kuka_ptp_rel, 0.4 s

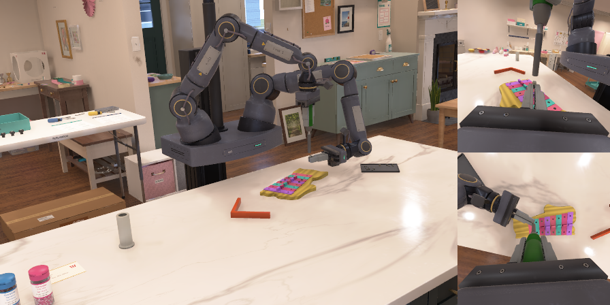R joints -53 51 -9 81 -7 64 29, 402 137 1000, -1 0 -100, 35 -94 0, 29. L joints 31 69 0 85 41 87 24, 405 149 852, -21 -98 -3, -98 21 1, 3. Torso joints 540. Base. Camera 1759 -1111 1434, -80 52 -28, 56 83 -7

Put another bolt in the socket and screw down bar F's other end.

R: PTP_REL {A1 0.12, A2 0.36, A3 0.01, A4 0.10, A5 -0.01, A6 -0.47, A7 -0.02}
R: GRIP(0.0)
L: PTP_REL {A1 0.52, A2 0.74, A3 0.56, A4 -0.04, A5 0.53, A6 0.57, A7 -0.54}
L: GRIP(0.4)
